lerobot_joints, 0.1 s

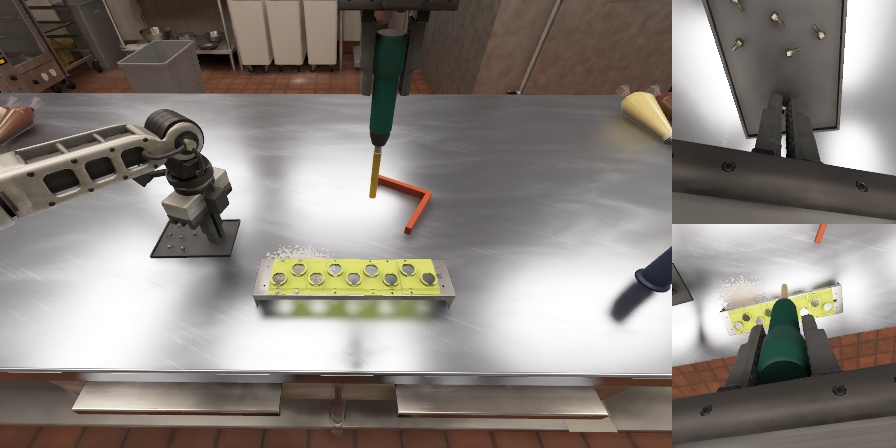R joints 115 15 -89 70 -70 104 -122, 483 -57 309, 2 0 -100, 0 -100 0, 34. L joints 74 41 -83 80 -101 85 111, 515 233 16, 0 0 -100, 95 -32 0, 6. Torso joints 321. Base. Head 0 45. Camera 122 0 437, 71 0 -71, 0 -100 0
{"right_j1.pos": 114.8, "right_j2.pos": 15.4, "right_j3.pos": -89.2, "right_j4.pos": 70.4, "right_j5.pos": -70.3, "right_j6.pos": 103.9, "right_j7.pos": -122.4, "right_grip.pos": 31, "left_j1.pos": 74.5, "left_j2.pos": 40.6, "left_j3.pos": -82.7, "left_j4.pos": 80.2, "left_j5.pos": -101.0, "left_j6.pos": 85.2, "left_j7.pos": 110.8, "left_grip.pos": 6, "t1.pos": 321.4, "forward.pos": 0.0, "left.pos": 0.0, "turn_left.pos": 0.0, "pan.pos": 0.1, "tilt.pos": 44.9}

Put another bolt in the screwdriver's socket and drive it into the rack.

{"right_j1.pos": 114.9, "right_j2.pos": 15.4, "right_j3.pos": -89.1, "right_j4.pos": 70.3, "right_j5.pos": -70.3, "right_j6.pos": 103.9, "right_j7.pos": -122.4, "right_grip.pos": 22, "left_j1.pos": 74.4, "left_j2.pos": 40.5, "left_j3.pos": -82.8, "left_j4.pos": 80.1, "left_j5.pos": -101.1, "left_j6.pos": 85.2, "left_j7.pos": 110.7, "left_grip.pos": 3, "t1.pos": 321.5, "forward.pos": 0.0, "left.pos": 0.0, "turn_left.pos": 0.0, "pan.pos": 0.1, "tilt.pos": 44.9}
